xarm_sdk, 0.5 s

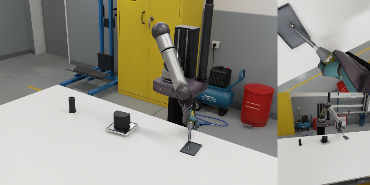R 296 323 49, -51 65 -57, 13 -60 -79, 0, tips 35 61 105, 19 35 74, 5 36 75, -9 29 71, -20 28 70. Base. Camera 1727 956 880, -74 -55 -38, -60 80 1
arm.set_servo_cartesian([295.8, 322.7, 48.6, -125.6, 12.8, 29.3])
arm.set_gripper_position(0)
arm.move_thumb(35.1, 60.5, 105.0)
arm.move_index(19.5, 34.6, 74.0)
arm.move_middle(5.3, 36.1, 75.2)
arm.move_ring(-8.7, 28.7, 70.7)
arm.move_little(-20.0, 27.6, 69.6)
base.move(0.0, 0.0, 0.0)

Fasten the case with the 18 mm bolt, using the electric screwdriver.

arm.set_servo_cartesian([303.5, 325.9, 39.0, -123.1, 12.7, 28.9])
arm.move_thumb(33.8, 71.9, 97.3)
arm.move_index(21.3, 43.9, 51.5)
arm.move_middle(4.5, 43.1, 51.2)
arm.move_ring(-9.8, 38.7, 45.8)
arm.move_little(-22.3, 39.8, 44.3)
base.move(0.0, 0.1, 0.0)
